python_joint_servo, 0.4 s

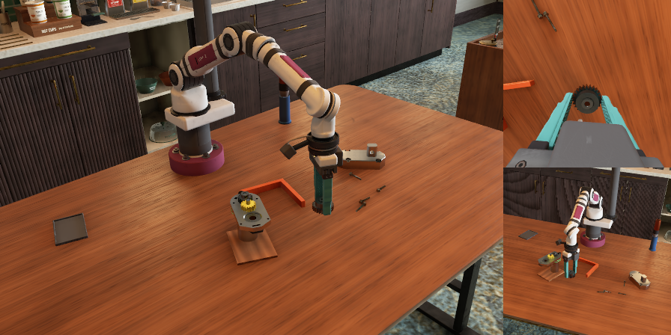R joints -1 56 59 -21 76 -83, 533 15 101, 0 1 -100, 89 -46 0, 49. Camera 1208 -676 737, -70 52 -49, 61 79 -5
arm.servo_j([-0.024, 0.970, 1.033, -0.366, 1.332, -1.454])
arm.gripper.move(0.049)

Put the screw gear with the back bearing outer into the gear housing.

arm.servo_j([0.109, 0.844, 1.145, -0.379, 1.360, -1.219])
arm.gripper.move(0.039)
